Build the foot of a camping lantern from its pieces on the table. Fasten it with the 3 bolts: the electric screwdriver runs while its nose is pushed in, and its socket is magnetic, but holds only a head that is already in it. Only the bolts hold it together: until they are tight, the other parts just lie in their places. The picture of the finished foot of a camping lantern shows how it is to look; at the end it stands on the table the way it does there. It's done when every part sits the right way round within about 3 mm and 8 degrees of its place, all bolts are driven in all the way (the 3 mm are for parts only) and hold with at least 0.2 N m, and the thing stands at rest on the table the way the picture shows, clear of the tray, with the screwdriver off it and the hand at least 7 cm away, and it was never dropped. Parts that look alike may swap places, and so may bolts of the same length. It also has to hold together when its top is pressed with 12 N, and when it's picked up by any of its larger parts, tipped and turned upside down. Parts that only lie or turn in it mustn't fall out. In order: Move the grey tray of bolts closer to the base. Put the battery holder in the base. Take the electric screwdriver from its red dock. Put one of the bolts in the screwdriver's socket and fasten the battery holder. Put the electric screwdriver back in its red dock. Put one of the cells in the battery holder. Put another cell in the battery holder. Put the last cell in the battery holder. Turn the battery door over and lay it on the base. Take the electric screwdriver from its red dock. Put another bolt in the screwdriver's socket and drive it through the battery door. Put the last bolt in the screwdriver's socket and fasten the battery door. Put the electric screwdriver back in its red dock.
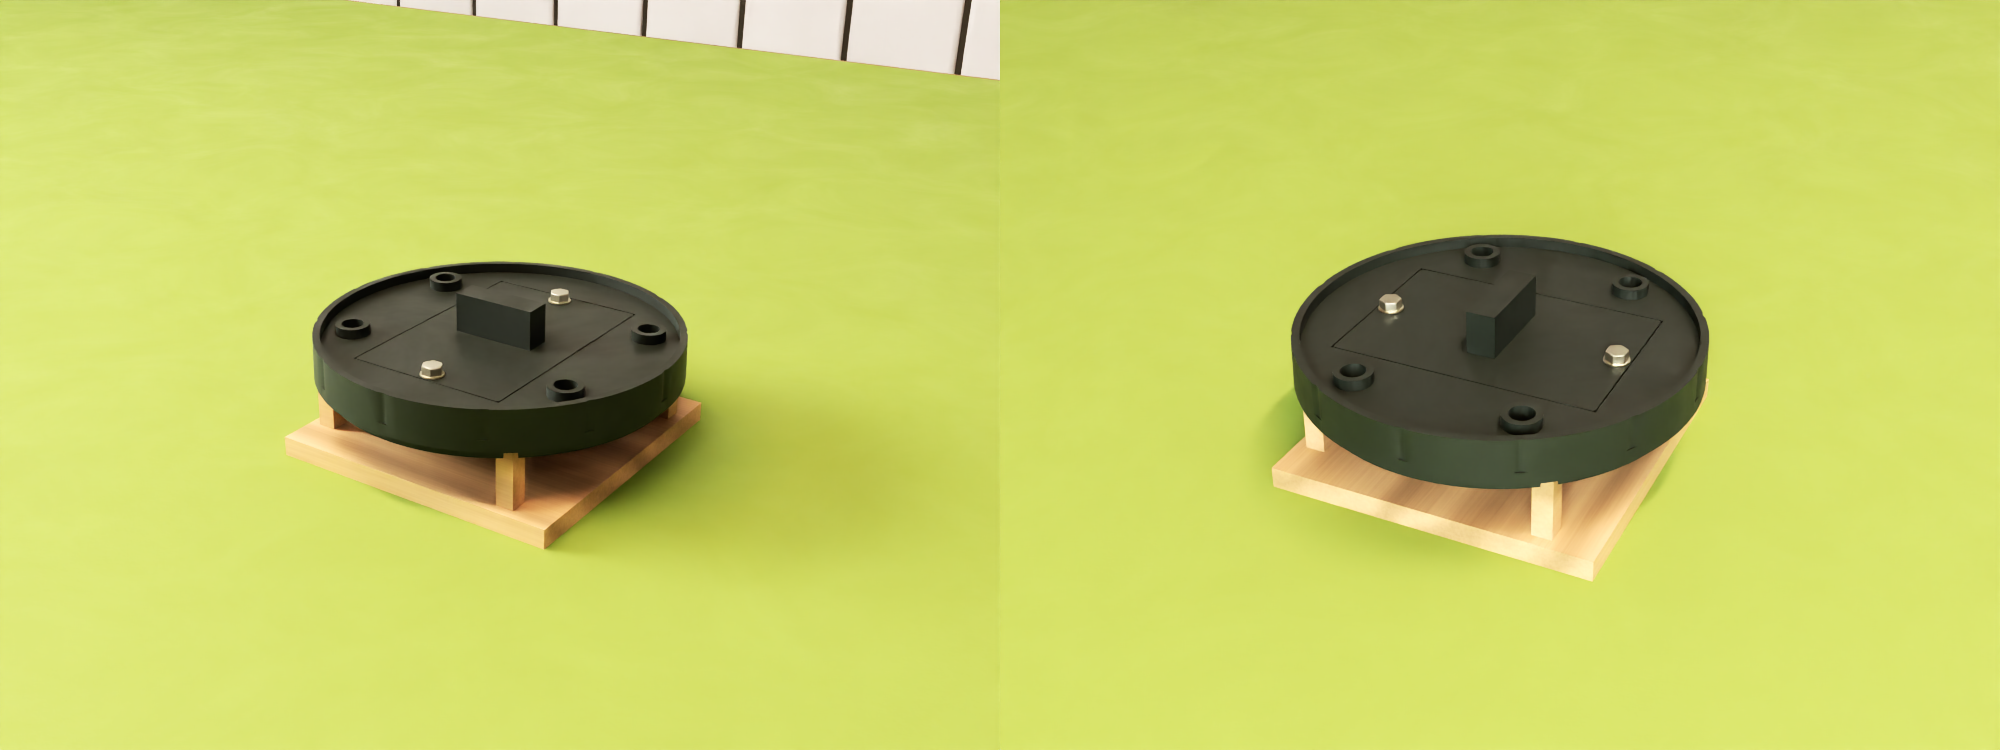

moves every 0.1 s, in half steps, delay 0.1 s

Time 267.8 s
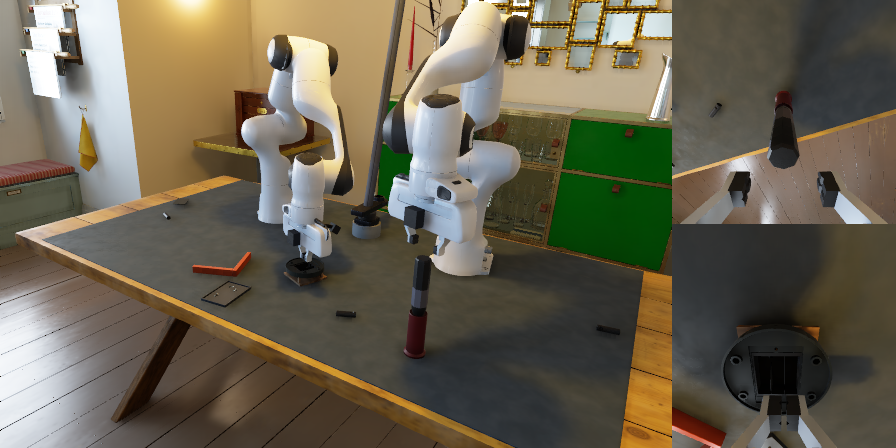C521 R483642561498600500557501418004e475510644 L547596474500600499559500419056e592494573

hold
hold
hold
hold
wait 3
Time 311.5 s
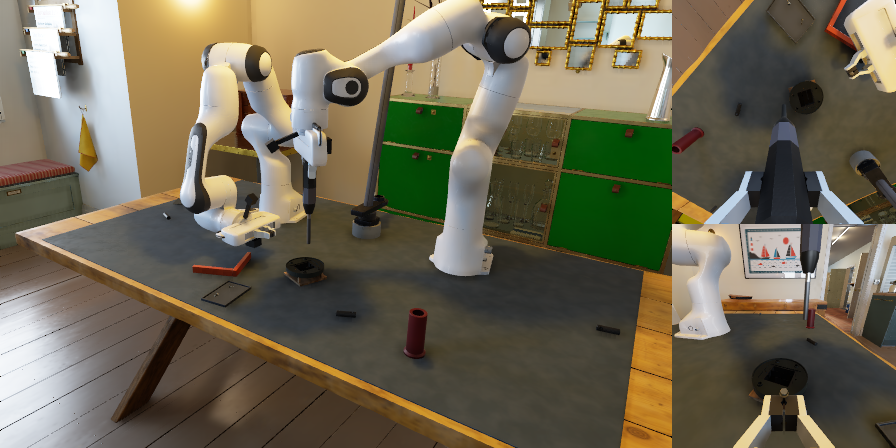C521 R457634577583499445445500417002e425518632 L481579550500600500452500588032e593494575

R500502500 L446504565500422500500
L445504563501424502500
L445504563501424502500
L446502565500424500500
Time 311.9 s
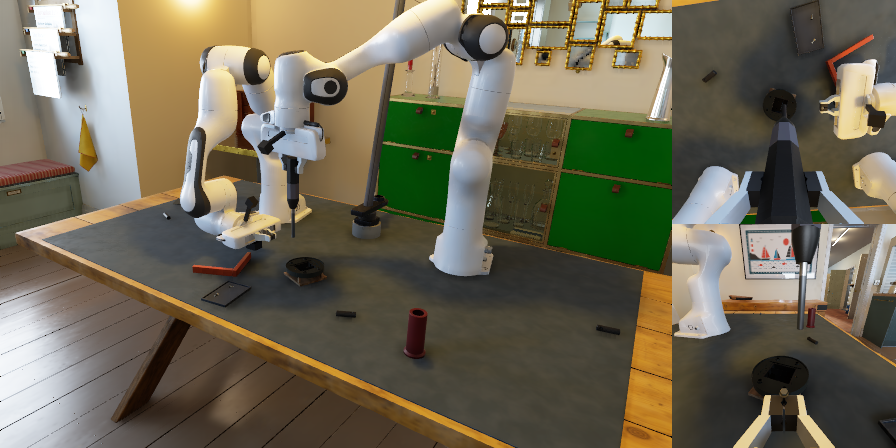C521 R457634577583500445445500417002e425518631 L469580564499600501412499547032e583494581

L448502561500426500500
L451502557498432501500
L461502543501446502500
L473502531501462502500
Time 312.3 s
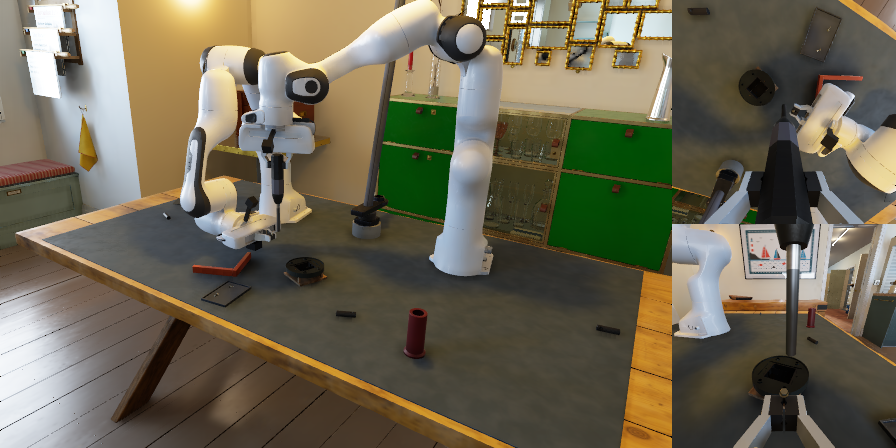C521 R457634577583500445445500417002e425518631 L459581576500600500400500499032e574496585

L485500514501478502500
L494498506
hold
hold
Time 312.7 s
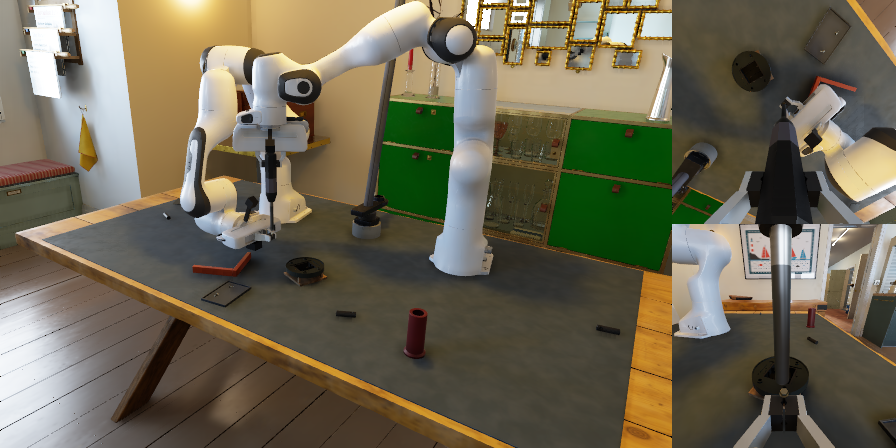C521 R457634577583500445445500417002e425518631 L457581578499600500401499489032e573497586

hold
L500498500
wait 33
R500496500
R498492501
R498490501
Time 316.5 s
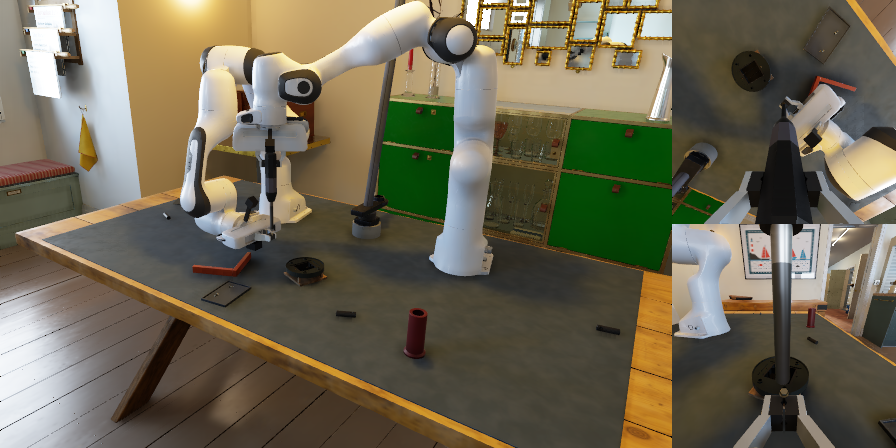C521 R457634577583500445445500417002e426517632 L457581578499600501401499490032e573497586

R498488501
R501490502
hold
R500500500
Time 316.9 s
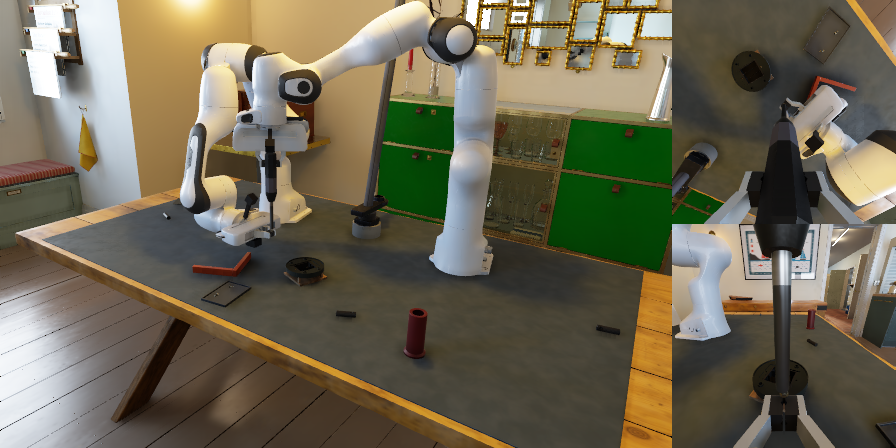C521 R457632577583500445445500417002e426515633 L457581578499600501401499490032e573497586

hold
hold
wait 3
R500498500
R500496500
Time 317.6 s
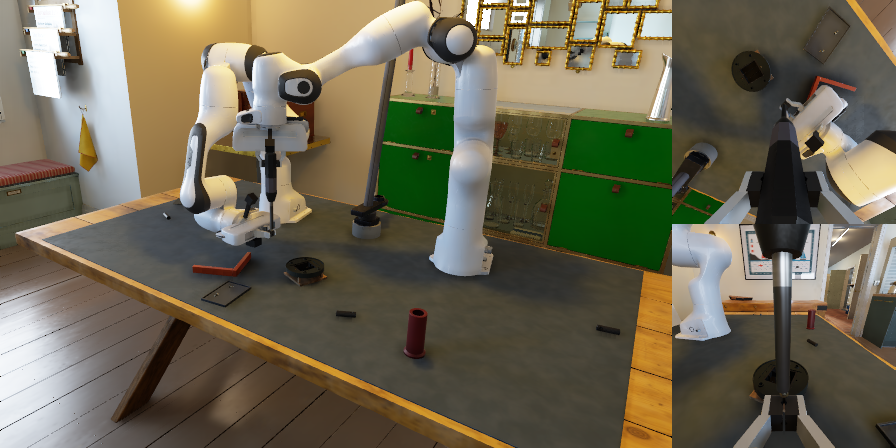C521 R457632577583500445445500417002e426516633 L457581578499600501401499490032e573497586

R500496500
R500496500
R500494500
R500494500
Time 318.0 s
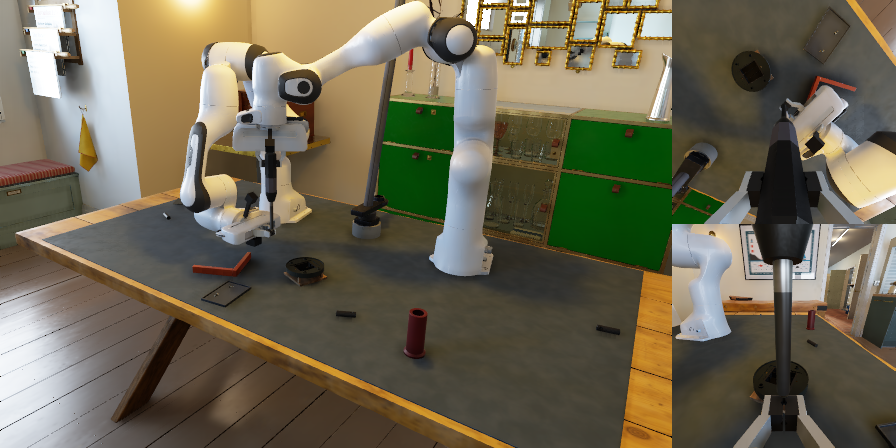C521 R457631577583500445445500417002e426515634 L457581578499600500401499489032e573497586

R502494499
R502494499
R502492499
R500492500
